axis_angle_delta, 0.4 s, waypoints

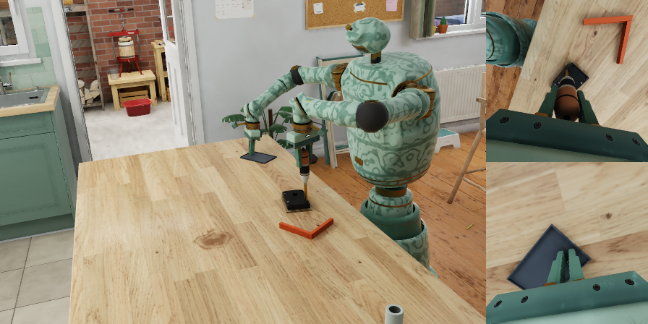R 450 -483 776, 10 -1 -100, -5 -100 0, 9. L 447 114 938, -4 -4 -100, 97 25 -5, 34. Base. Camera 1096 1550 1566, -26 -89 -37, -95 31 -6

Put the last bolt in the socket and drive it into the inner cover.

right position: 0.0 0.0 -0.2; rotation: -0.15 0.87 0.47 0.1; gripper: 0.0
left position: 0.0 -0.1 -0.3; rotation: -0.54 0.83 -0.13 0.4; gripper: 0.0
base: 0.0 0.0 0.0
